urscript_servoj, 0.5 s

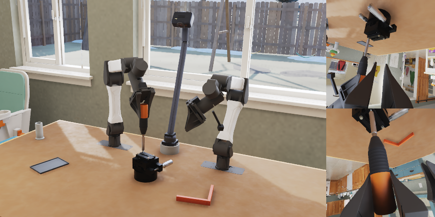R joints 53 -3 81 58 90 -1, 285 -4 274, 42 56 -71, -80 60 -1, 36. L joints 6 -35 112 67 48 -43, 248 187 235, 36 -71 -60, 89 45 0, 17. Camera 1555 667 728, -87 -40 -28, -42 91 2
servoj([0.9201, -0.0566, 1.4136, 1.0073, 1.5701, -0.0090]) # right
rq_move(133) # right
servoj([0.1111, -0.6052, 1.9603, 1.1614, 0.8383, -0.7519]) # left
rq_move(198) # left

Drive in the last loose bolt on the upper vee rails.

servoj([0.9134, -0.0504, 1.4080, 1.0085, 1.5659, -0.0076]) # right
rq_move(167) # right
